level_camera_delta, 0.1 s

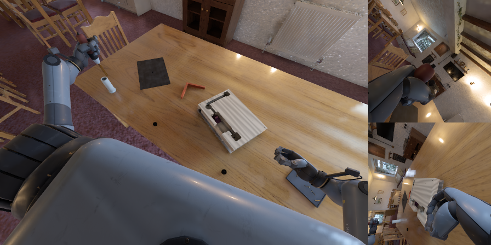R 381 523 126, -96 -5 28, 20 58 79, 0, tips 18 40 108, 24 50 108, 6 44 72, -13 41 64. L -386 344 601, 87 -2 50, 50 1 -87, 0, tips 38 -59 105, 24 -37 70, 6 -36 69, -12 -32 64. Base. Head 21 62. Camera 647, 0 88 47, 100 0 0

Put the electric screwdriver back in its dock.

R500500499500500500501t500501500i500499500m500500499r500500500 L468501519500486501500t499497498i499493487m503493488r502490491 B500500500
